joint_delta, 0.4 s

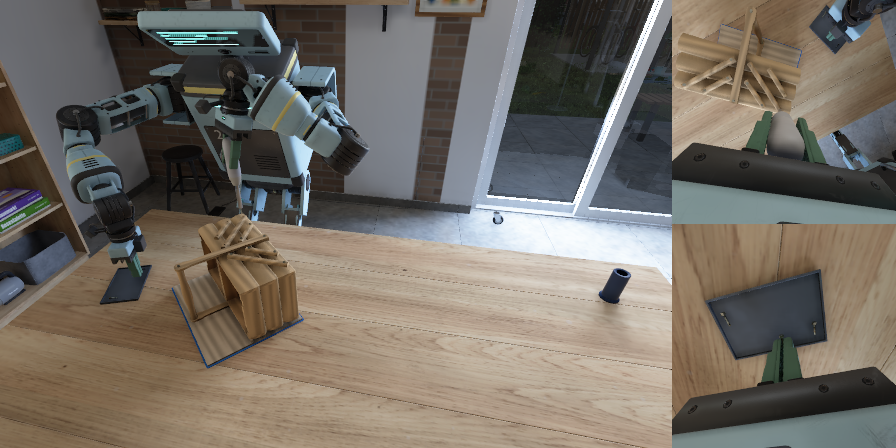R joints 113 25 -117 80 -86 63 -56, 554 -161 793, 0 0 -100, -93 -36 0, 2. L joints 103 30 -49 119 88 -115 41, 432 122 1105, 18 -16 -97, -65 -76 1, 33. Torso joints 428. Base. Camera 1211 565 1468, -82 -18 -54, -21 98 0

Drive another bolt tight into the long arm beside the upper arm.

R500500500500500500500502 L492508500511498503500467 B500500500
